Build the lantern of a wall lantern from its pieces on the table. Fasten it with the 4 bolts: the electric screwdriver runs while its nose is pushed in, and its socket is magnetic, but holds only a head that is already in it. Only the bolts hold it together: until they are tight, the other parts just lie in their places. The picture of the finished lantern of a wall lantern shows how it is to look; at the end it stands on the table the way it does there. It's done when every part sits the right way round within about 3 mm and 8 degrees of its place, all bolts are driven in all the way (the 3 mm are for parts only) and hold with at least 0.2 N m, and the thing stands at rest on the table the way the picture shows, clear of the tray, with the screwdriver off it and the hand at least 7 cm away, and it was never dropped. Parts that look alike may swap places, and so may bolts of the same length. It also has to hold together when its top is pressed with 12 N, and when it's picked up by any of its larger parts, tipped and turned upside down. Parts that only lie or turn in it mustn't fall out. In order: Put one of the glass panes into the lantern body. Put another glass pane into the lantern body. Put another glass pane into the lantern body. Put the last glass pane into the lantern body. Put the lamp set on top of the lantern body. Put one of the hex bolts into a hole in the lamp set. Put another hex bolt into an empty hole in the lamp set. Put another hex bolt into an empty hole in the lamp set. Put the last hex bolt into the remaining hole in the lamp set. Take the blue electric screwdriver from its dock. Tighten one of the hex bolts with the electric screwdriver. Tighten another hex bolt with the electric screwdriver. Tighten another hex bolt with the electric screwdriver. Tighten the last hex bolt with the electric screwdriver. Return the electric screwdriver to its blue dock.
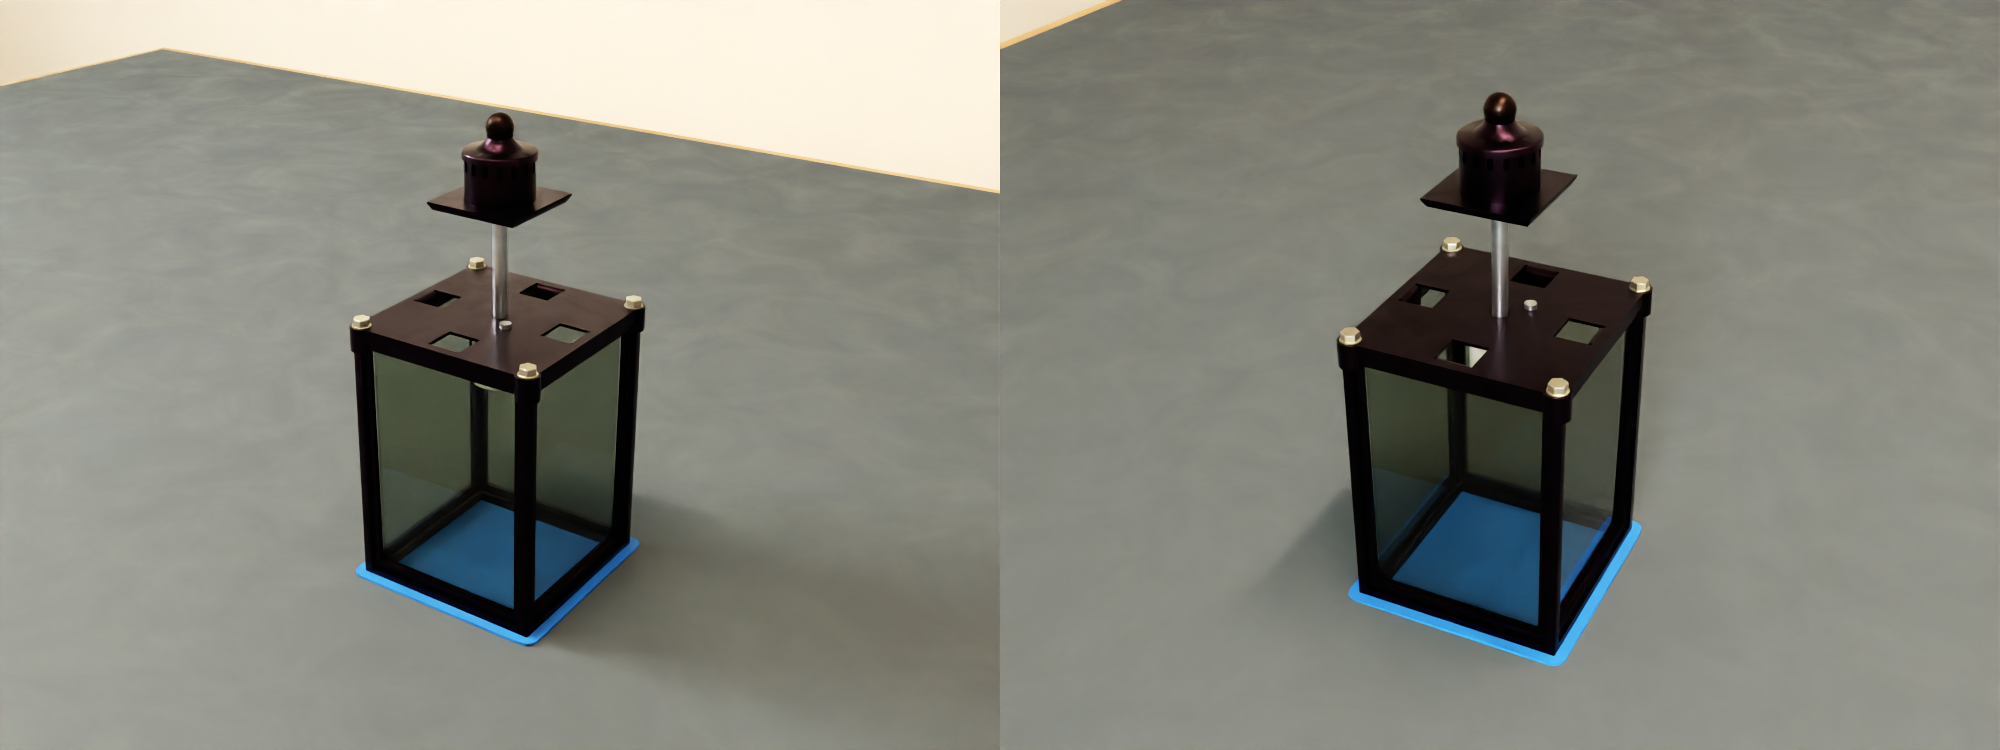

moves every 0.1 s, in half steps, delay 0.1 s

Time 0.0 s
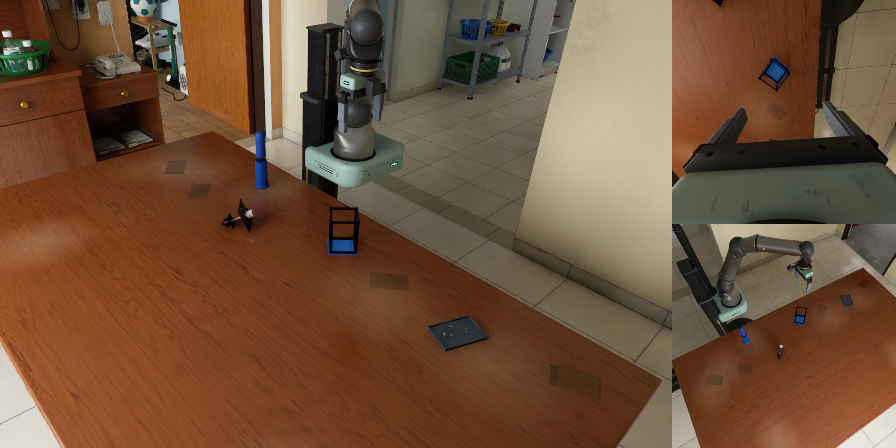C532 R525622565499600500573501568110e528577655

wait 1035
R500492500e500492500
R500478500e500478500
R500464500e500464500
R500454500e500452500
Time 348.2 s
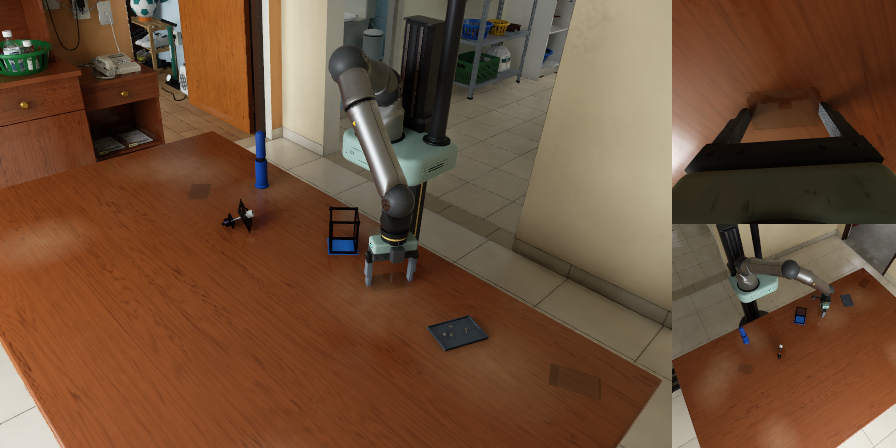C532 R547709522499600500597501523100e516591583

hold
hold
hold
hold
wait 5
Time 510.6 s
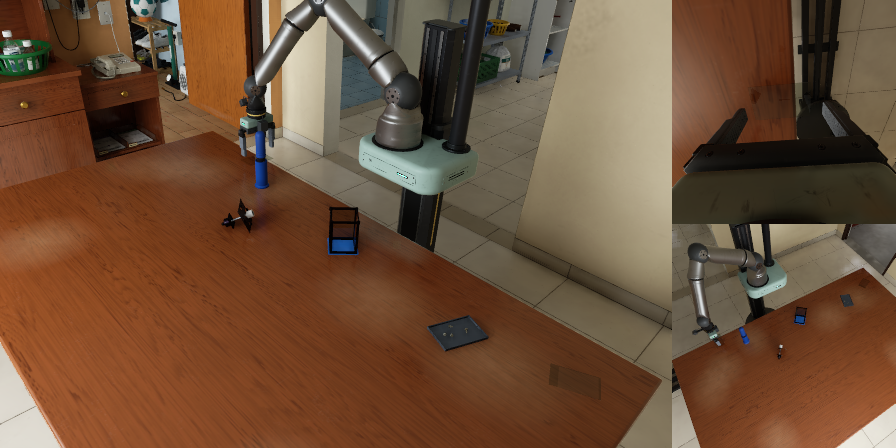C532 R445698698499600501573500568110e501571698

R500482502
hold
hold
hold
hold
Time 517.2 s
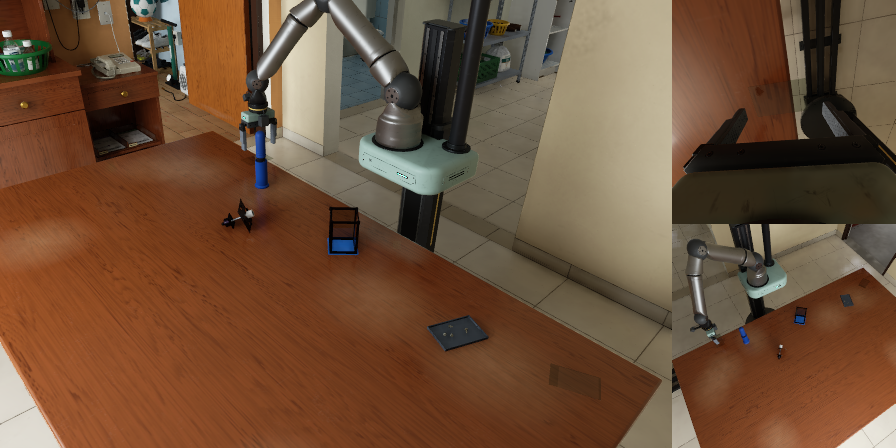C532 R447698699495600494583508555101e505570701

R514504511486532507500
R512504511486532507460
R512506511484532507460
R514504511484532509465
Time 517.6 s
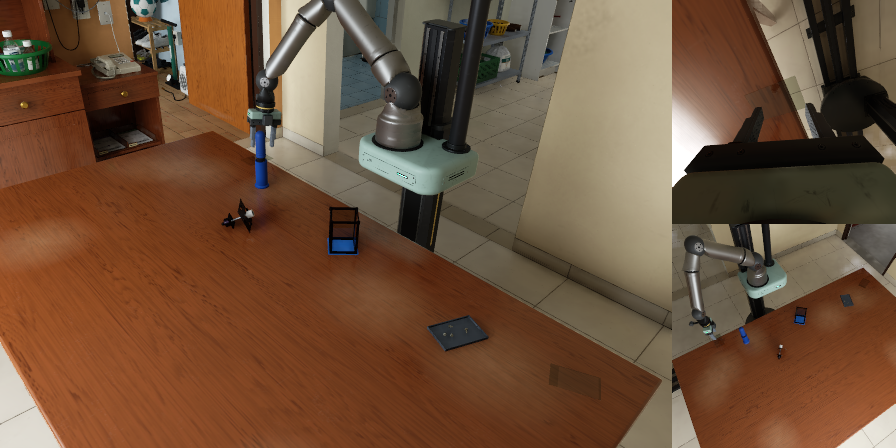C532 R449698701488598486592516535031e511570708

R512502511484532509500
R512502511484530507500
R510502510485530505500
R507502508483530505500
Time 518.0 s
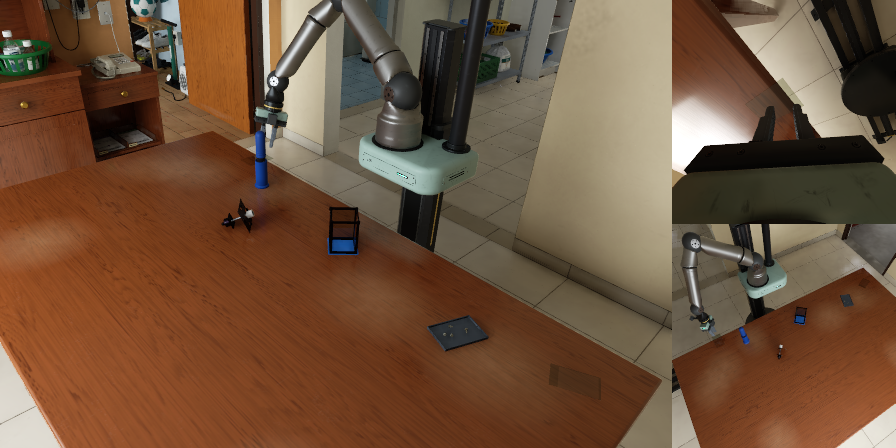C532 R452699703477595478597525506026e519572715

R505502503481530504500
R505500505481530502500
R504498503479528502500
R504500503477528501500
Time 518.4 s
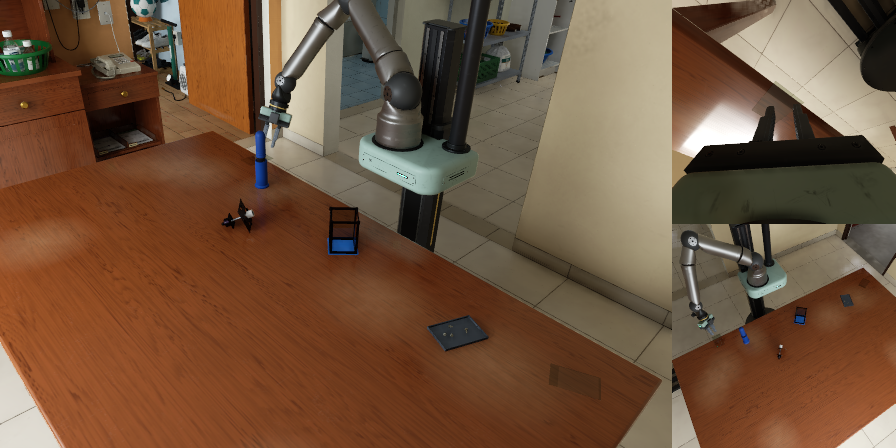C532 R453699704470591471595526483026e526576722

R504498503477528501500
R502498500477528501500
R502498502477528501500
R500496502478528499500
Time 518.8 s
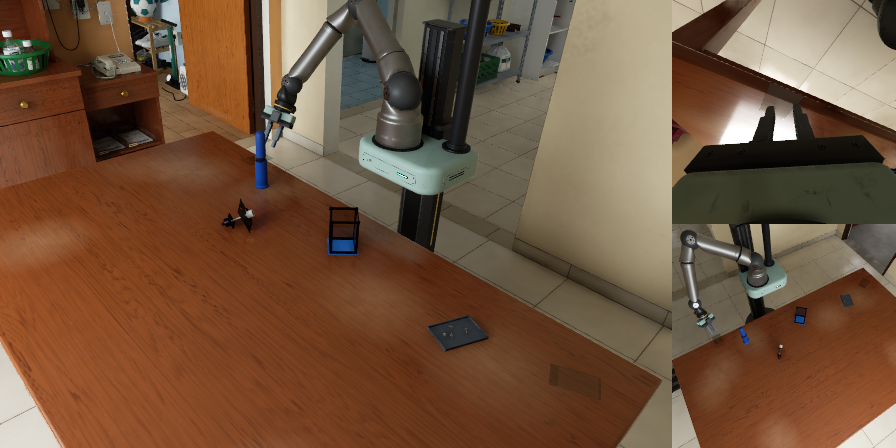C532 R453698704462585463588521459026e534581729

R502498500478528499500
R502500500476526499500
R502500502474524499500
R500500502474524499500
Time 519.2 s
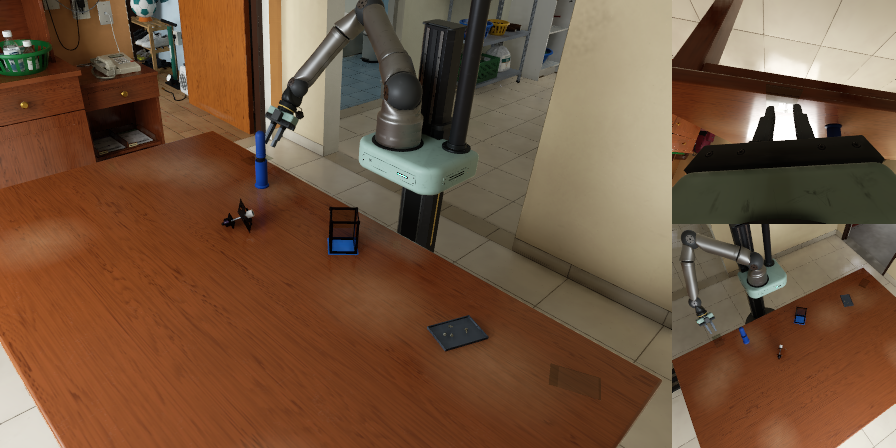C532 R453698704455578456578510438026e541587734

R502502502474524497500
R502502502474524497500
R502504502472522496500
R504506503471520494500
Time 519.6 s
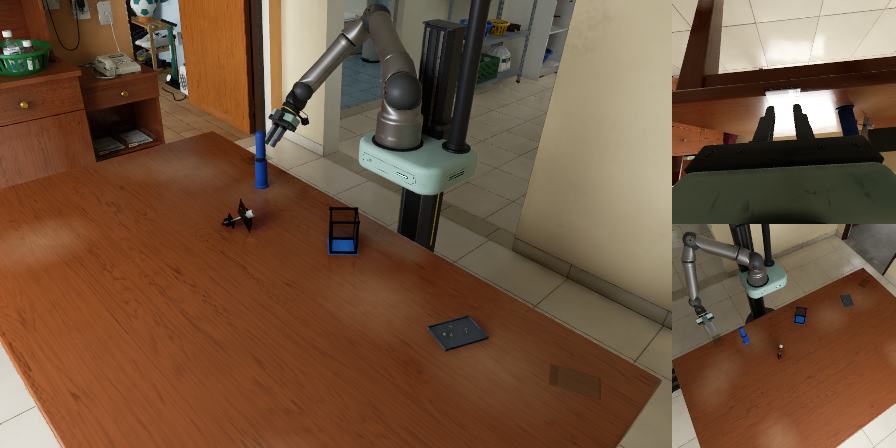C532 R453699705448568449564492424026e547595739

R504506503471520494500
R504506503471520494500
R504506503471520494500
R504506501471520494500e518532510
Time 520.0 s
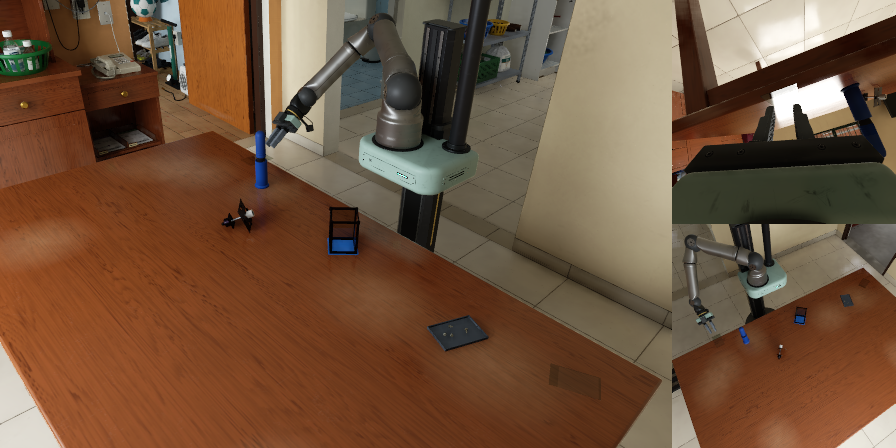C532 R454700706442558443551471419026e552603742

R504506503473518494500e511524506
R504506503471518494500e505520505
R504506503469518493500e499518504
R502506502469516493500
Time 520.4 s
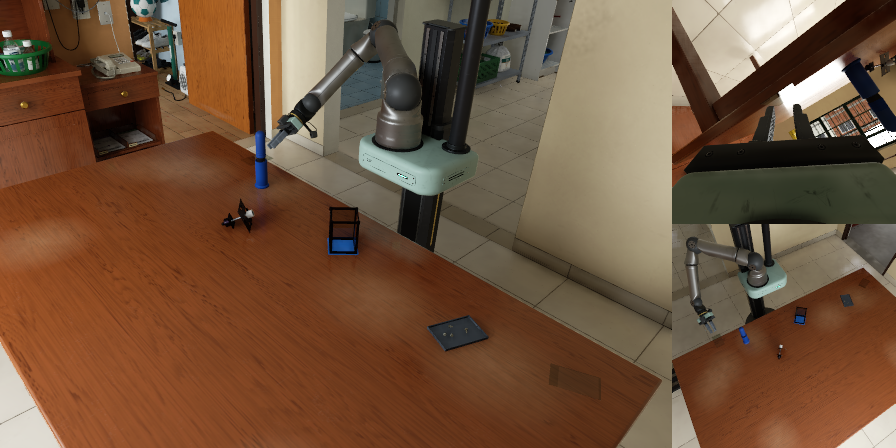C532 R455701707438549439539452421026e553608743

R502508502469514491500
R504508503469514491500
R502508500467512491500e497524504
R502508500467510491500
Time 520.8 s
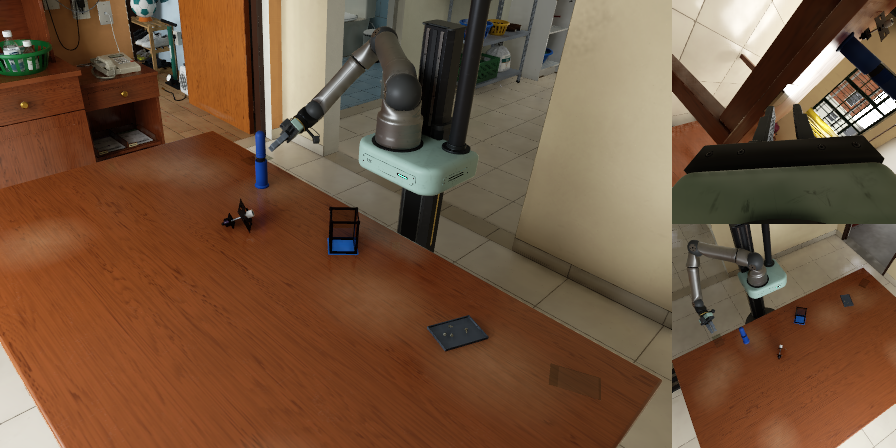C532 R455702707434538435527432432026e554614745

R502506500467510491500
R504506503467510491500
R502508502467510491500
R502508502467508491500
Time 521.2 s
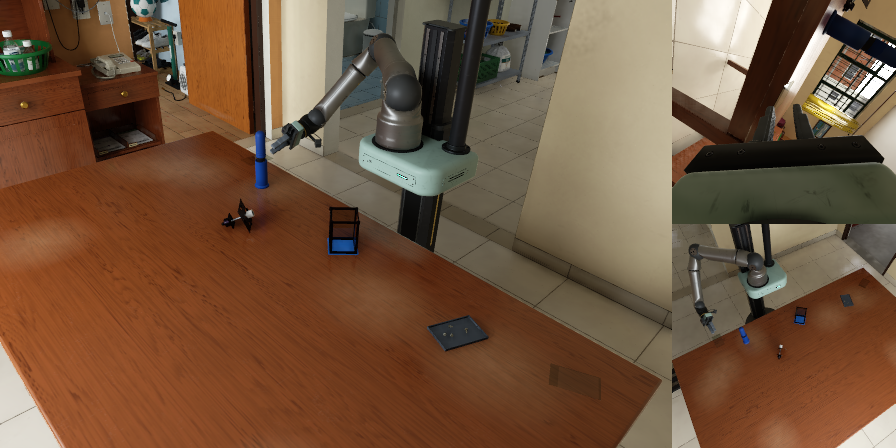C532 R455704708431524432516413453026e554621745

R504508503467508491500
R502508502467510491500
R500508500468508489500
R496508497466506489500
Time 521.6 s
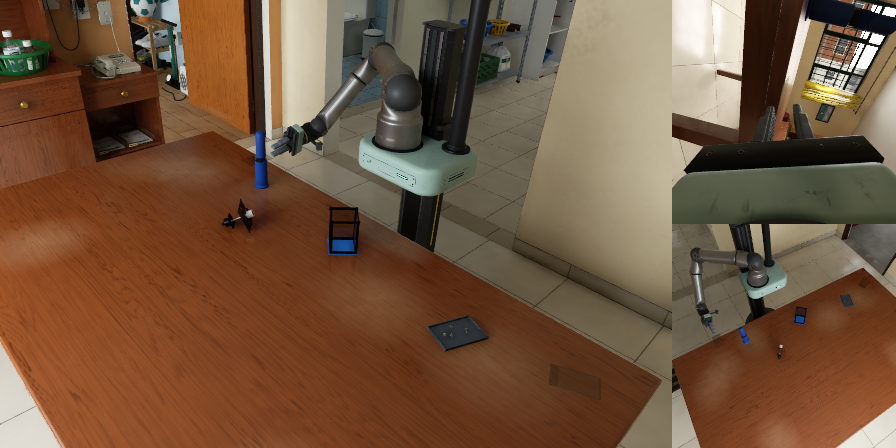C532 R456706709428514432508404473026e553628746

R493510494465504491500
R491512492467504491500
R488508489475502493500
R483504484484500497500
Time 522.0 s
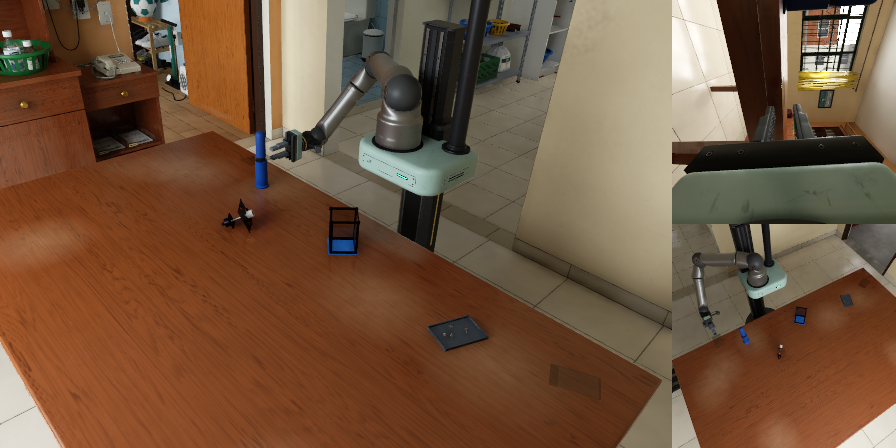C532 R453708707427502432500400497026e551635745

R482502480
R480502479498500500500
R486500487
R495500497
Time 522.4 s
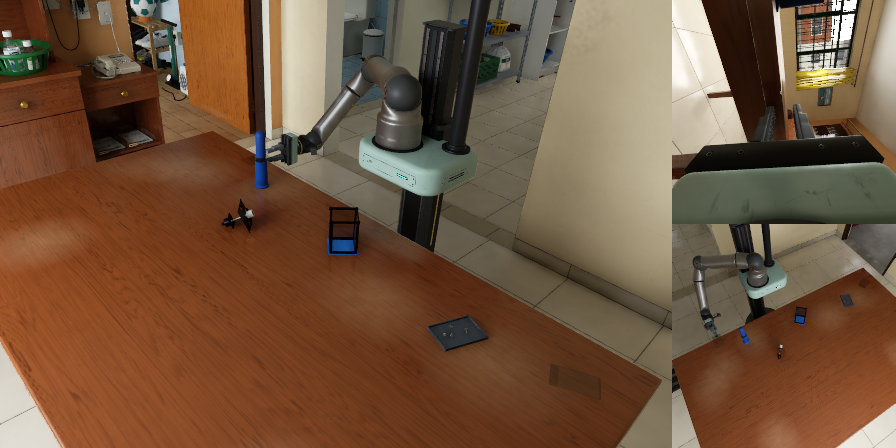C532 R450708703427501432500400499026e548637745

hold
R500500500
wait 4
R500500500500500500474
hold
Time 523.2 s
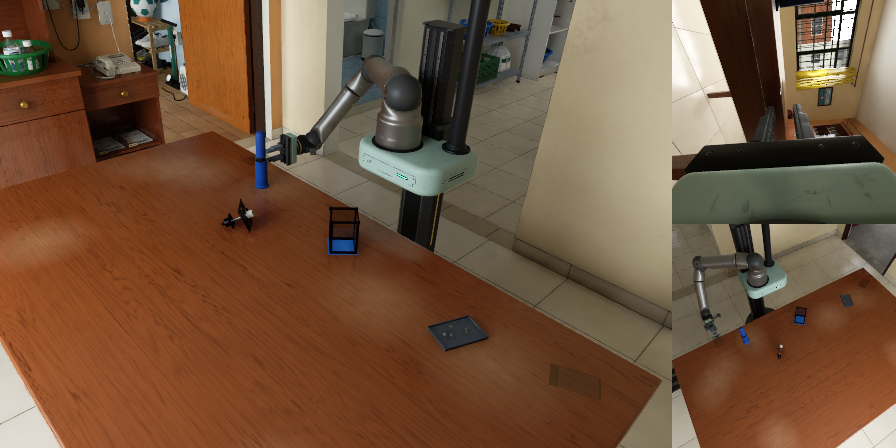C532 R450708703427501432500400499020e548637745

hold
hold
hold
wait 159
R500496500
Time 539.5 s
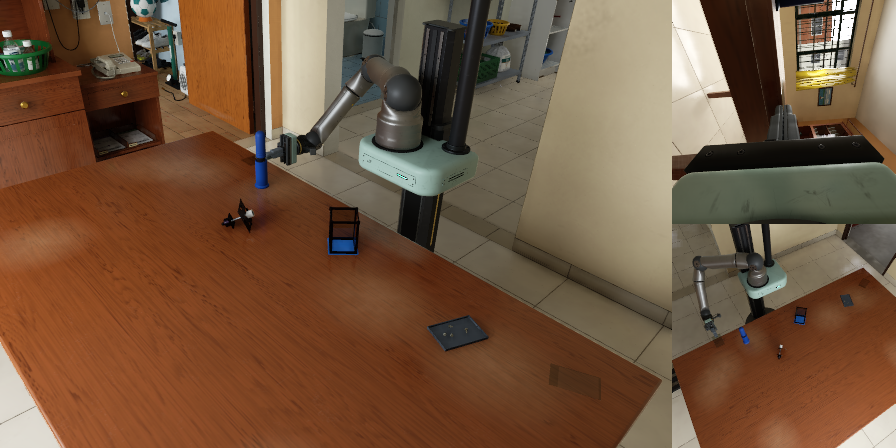C532 R450708703427501432500400499000e548637745

R502476502
R502454502
R491434496503502496500
R476422487506502493500
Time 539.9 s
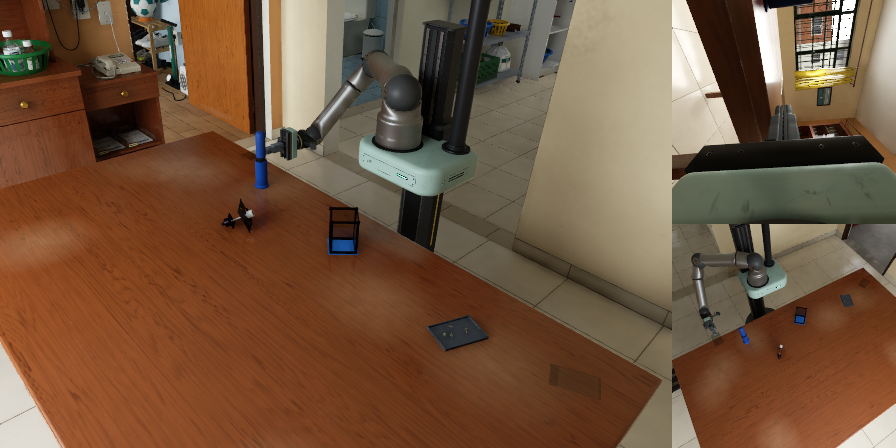C532 R448697703426503432498400498000e550629745

R461424473508502489500
R447434462511502486500
R440440457511502486500
R438444452511502486500
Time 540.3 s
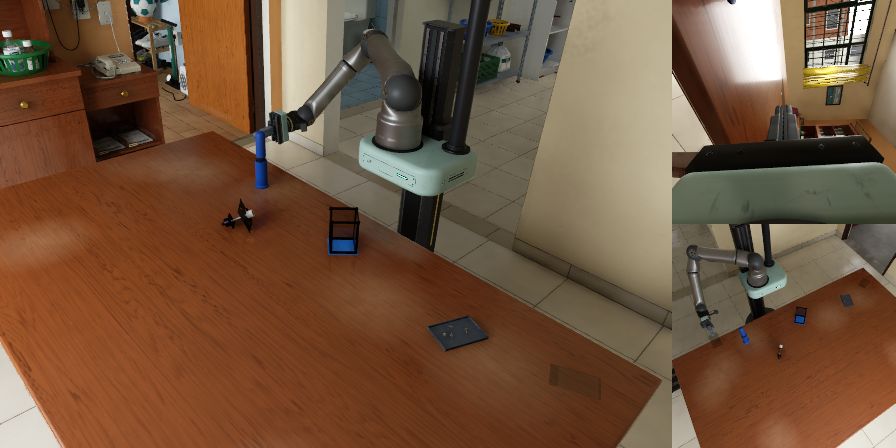C532 R438684696426514434489401491000e544612743

R439450448511502486500
R441454443511502488500
R442456437511504488500
R445460433511504488500
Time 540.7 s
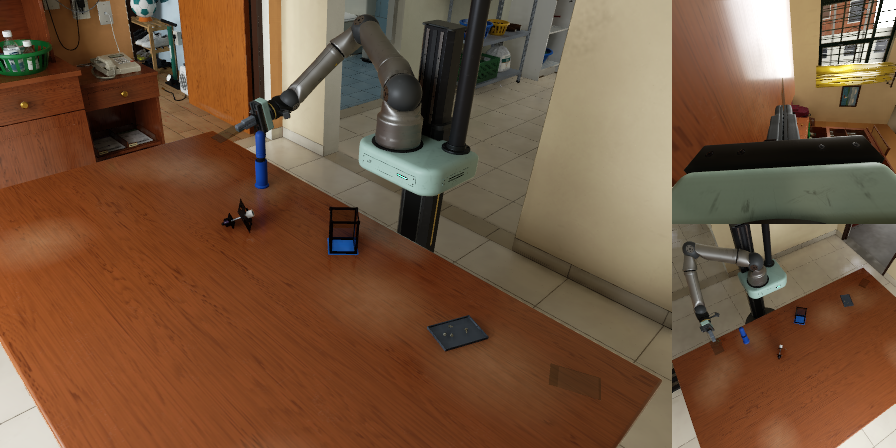C532 R423672681427529438477404482000e534600737

R450462426511502488500
R455464421509502488500
R460468418509504488500
R466474417508504489500e473538504
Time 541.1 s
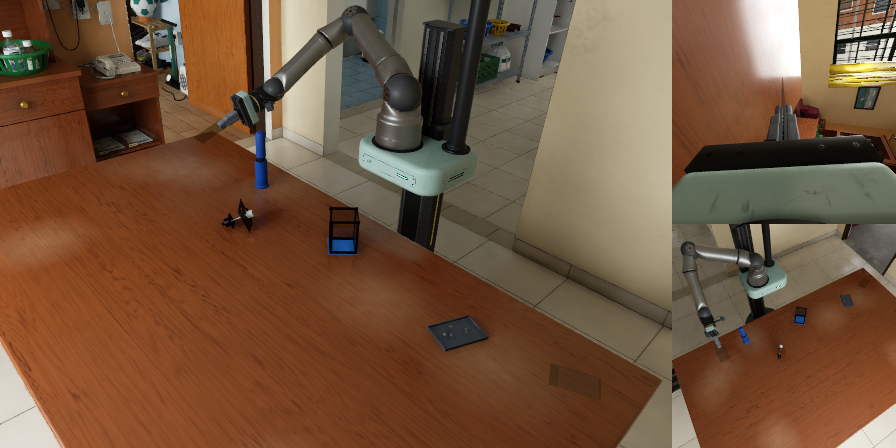C532 R413665663429540442468408476000e525594731

R476480421508502491500e488604530
R481482433508500491500e486618528
R480480439508502493500
R484482421508502491500
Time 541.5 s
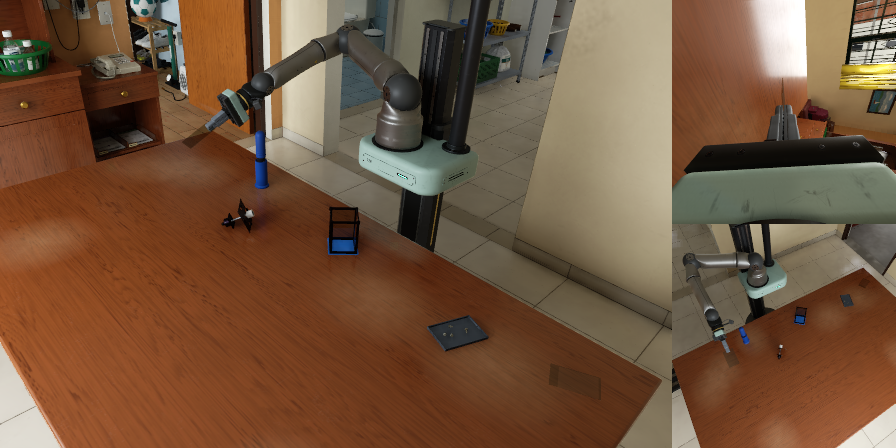C532 R409661649432547444463412471000e520613735

R488484410508504489500
R495484407508504489500e433504459
R503486407508504489500
R511486406508502489500e437484450
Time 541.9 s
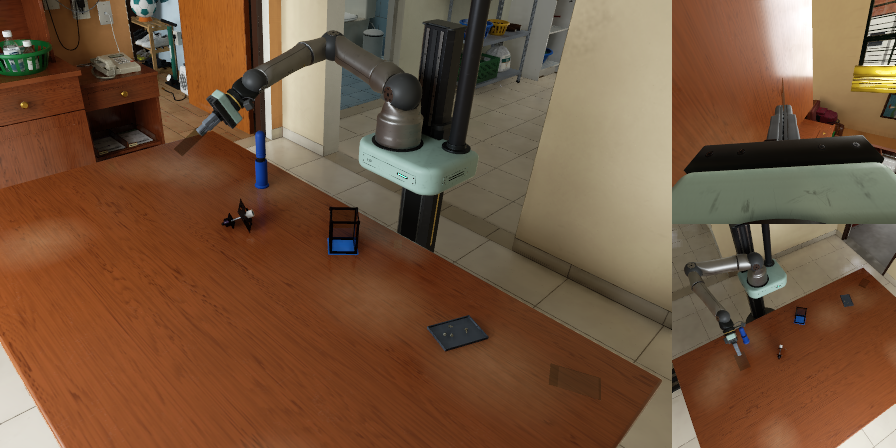C532 R408657626435557450453418466000e505614726

R518484406508502489500
R526484407508502489500e443470441
R533488409510502490500
R537490410510504490500e451468432
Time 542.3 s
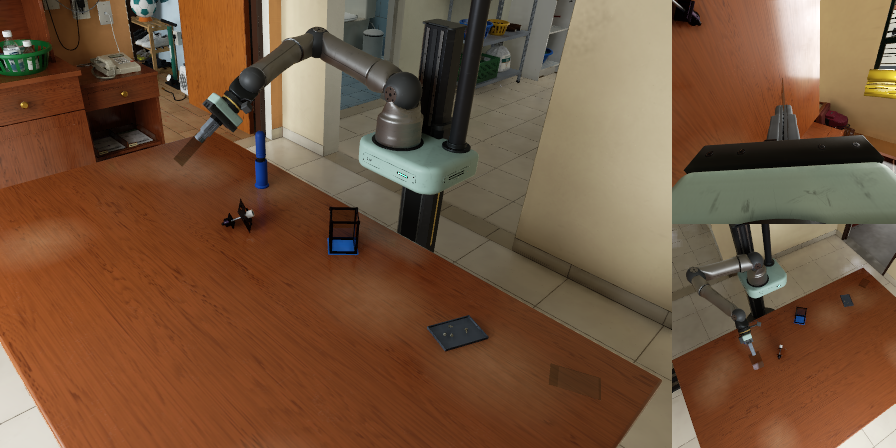C532 R414654605439566456447425462000e492607713

R543494413508504489500
R550494417508502489500e461470433
R558490420508502489500
R563492423508502489500e468468430
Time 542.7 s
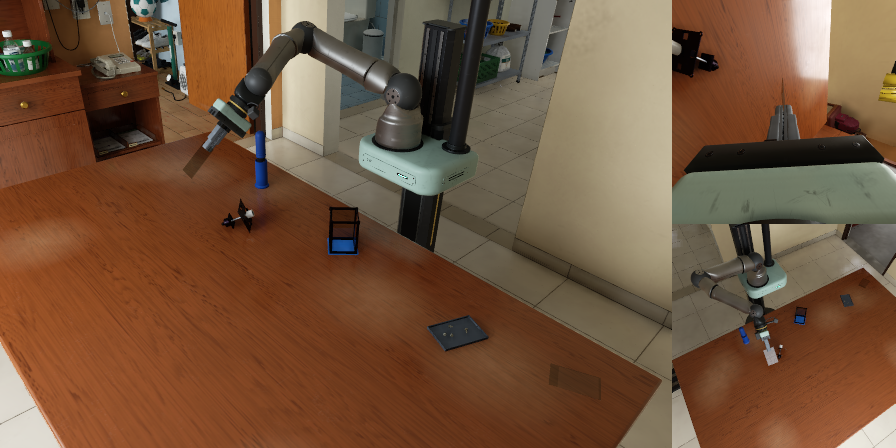C532 R426653587444573462440432458000e483600698

R566494428508502489500
R569496433511502488500e476472428
R574500438511502488500
R581500443508502489500e486476432
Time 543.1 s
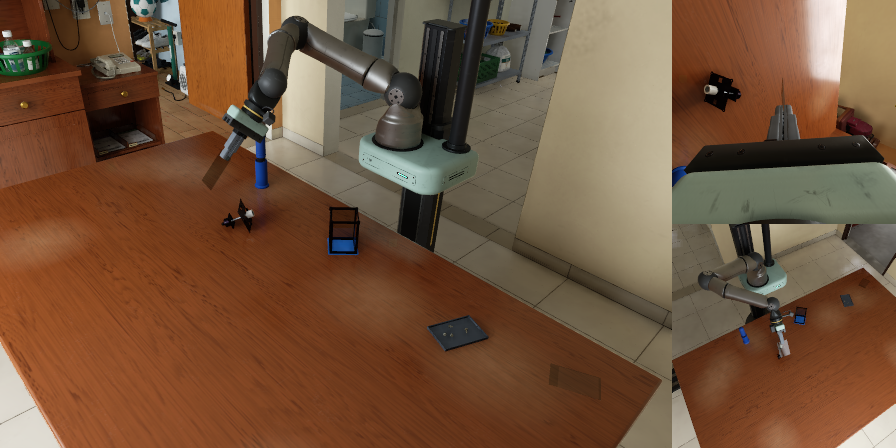C532 R442652572450580468434441455000e478594682

R586500449508502489500
R588500453509504488500e490478430
R589502457511504488500
R591506464511502488500e496484432
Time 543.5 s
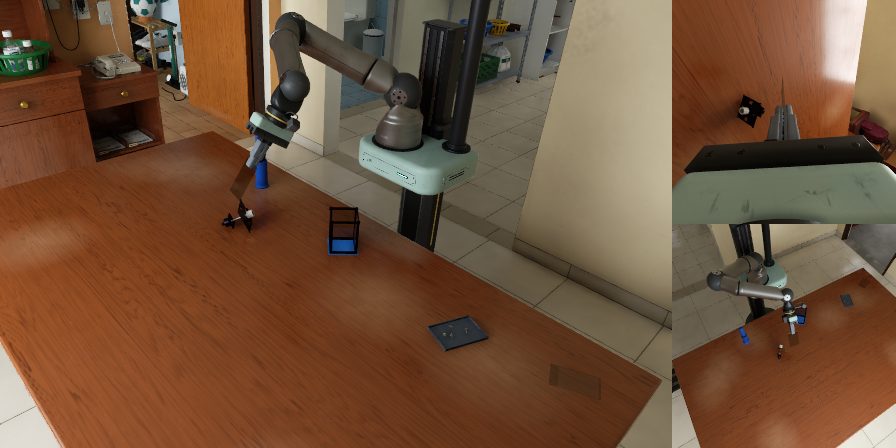C532 R459652563455586475428449453000e476588666

R594506471511502488500
R595504477511504488500e501486439
R597506484511504488500
R600508490511502488500
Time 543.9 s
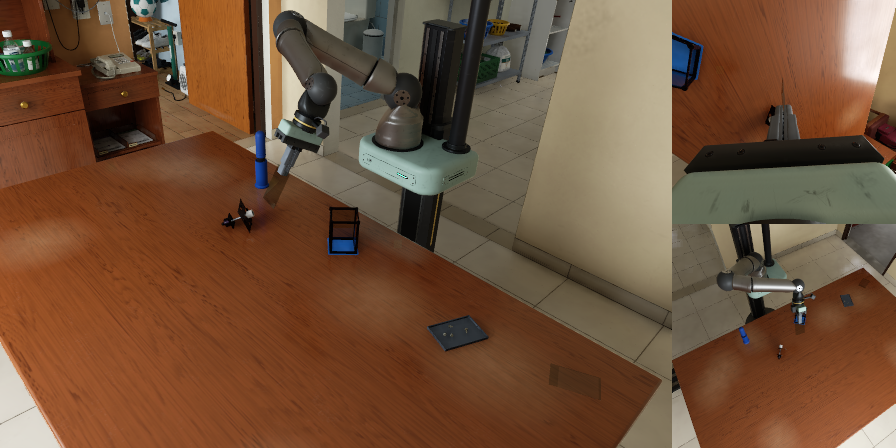C532 R484654558464592484422461451000e476585652

R603508497511504488500e505492446
R602508503511504486500
R601512507513504484500
R600512513513504484500e507498448
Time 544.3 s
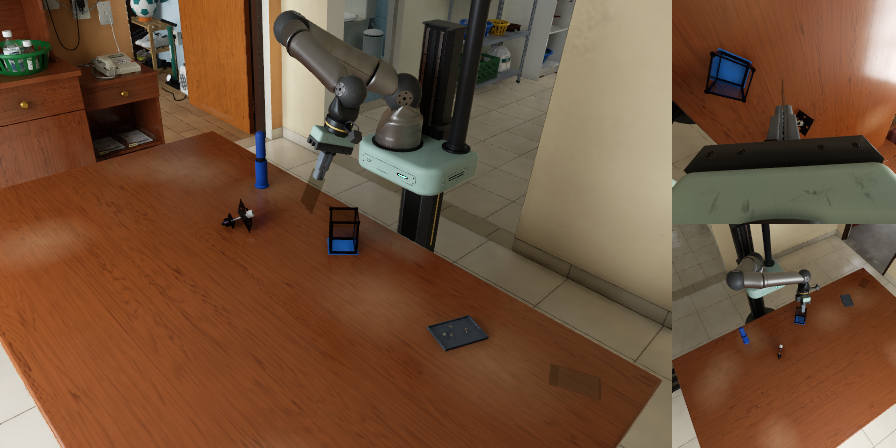C532 R504656558472596492418472450000e478583640

R589514515511504486500
R565510514508502489500
R541504509508502493500
R520502504
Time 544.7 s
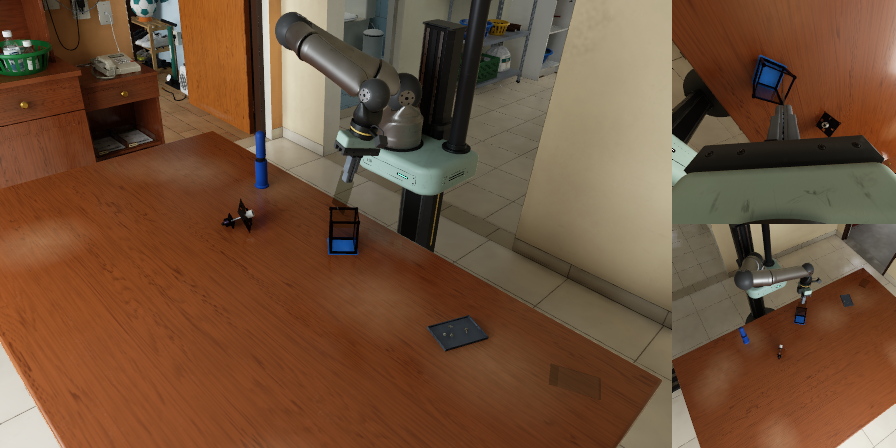C532 R519658561479598500415482450000e480582632

R504502501500500498500
R500500500
hold
hold
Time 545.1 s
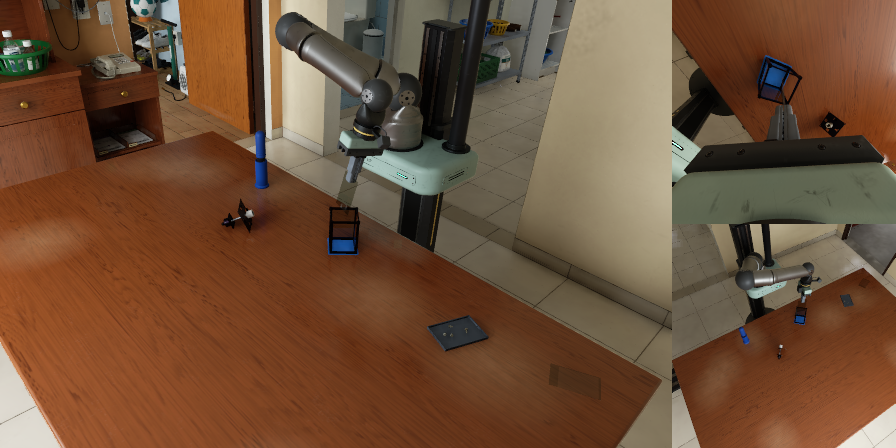C532 R519658561480598500415482450000e480582632

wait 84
R500502500
R498516500e493512496
R496530497500502500500
R493540496498506500500
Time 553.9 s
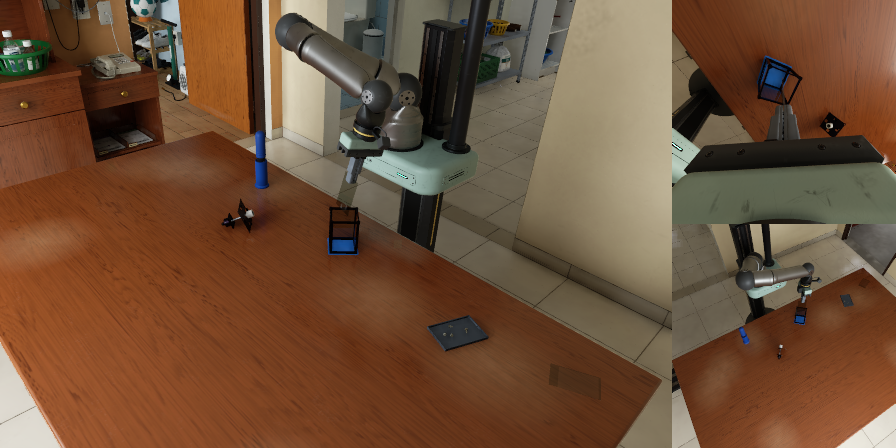C532 R519660561480598500415483451000e479585631

R492544498498510500500
R492542500496520499500e493520492
R492540498492530500500
R492538498492534500500
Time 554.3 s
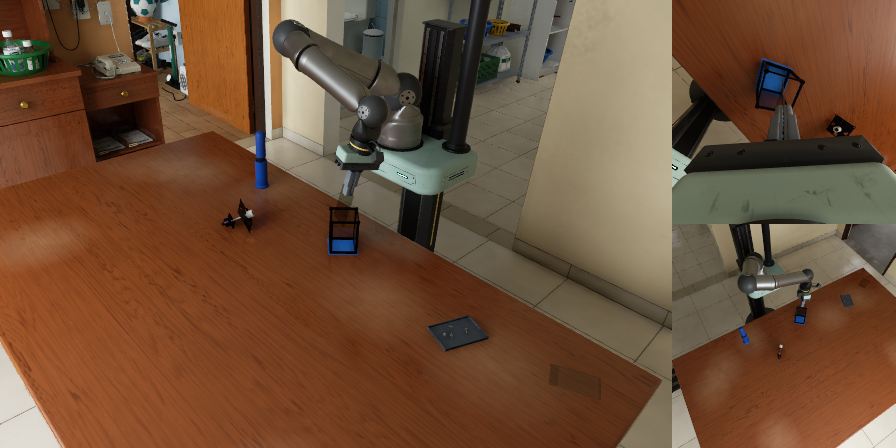C532 R517670561480598500409482462000e477588629

R492536498494534501500e493516492
R492536500492532500500
R492536500492532500500
R492532500496524499500
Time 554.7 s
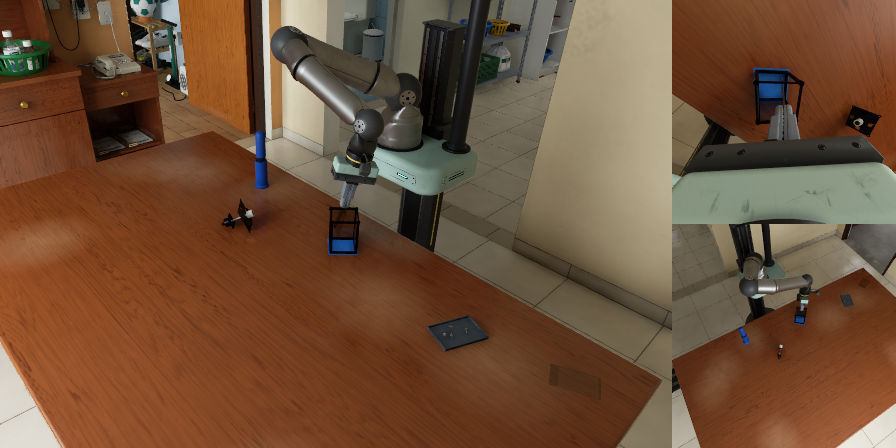C532 R515678561480598499403480488000e476592628

R492528498498514500500
R494524501
R496522501e494518499
R498514500
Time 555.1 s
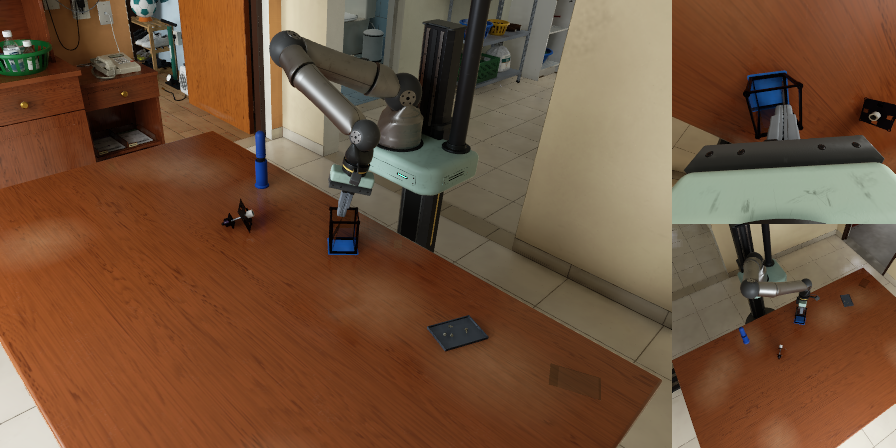C532 R514684561480598499402480497000e475595627

hold
hold
hold
hold
hold
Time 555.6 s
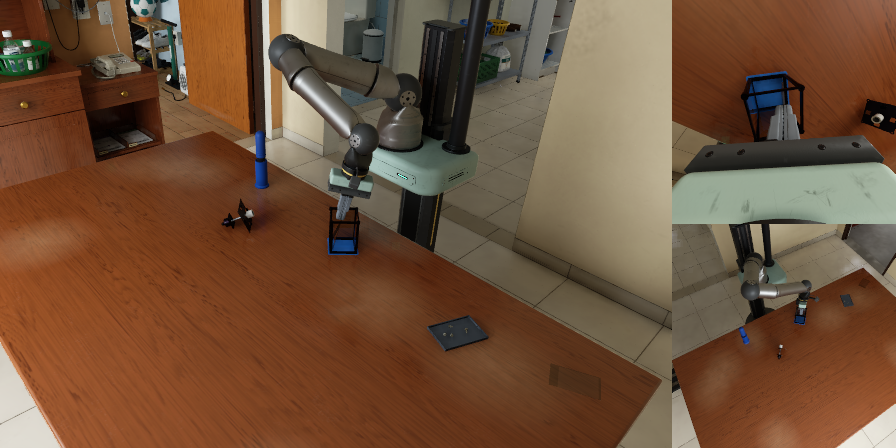C532 R514686561480598499402480497000e475596626

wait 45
R498500502
R496502501
R498506500
R498508500
R498510500
